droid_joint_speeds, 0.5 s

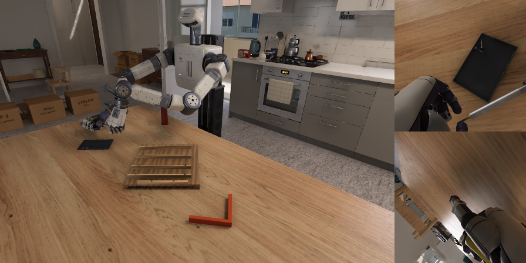R joints 68 22 -95 75 -14 -55 -88, 771 -100 101, 91 12 39, 41 -15 -90, 0, tips 68 94 80, 21 43 83, 5 41 81, -11 39 78, -29 45 75. L joints 60 12 -39 65 42 -96 55, 661 86 75, -37 -36 -86, -84 -26 47, 5, tips 18 -33 106, 18 -61 108, 7 -44 74, -10 -40 66, -21 -39 59. Torso joints 606. Base. Camera 1121 1095 564, -64 -64 -43, -71 70 1

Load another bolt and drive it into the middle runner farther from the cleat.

[0.10, -0.03, -0.21, 0.24, -0.44, -0.28, -0.29, 1.00, 0.000, 0.000, 0.000, 0.000, 0.000, 0.000, 0.000, 0.000, 0.000, 0.000, 0.000, 0.000, 0.000, 0.000, 0.000, -0.11, 0.23, -0.02, 0.41, -0.04, 0.01, -0.17, 0.95, 0.000, 0.000, 0.000, 0.000, 0.000, 0.000, 0.000, 0.000, 0.000, 0.000, 0.000, 0.000, 0.000, 0.000, 0.000, 0.000, 0.000, 0.000, 0.000]
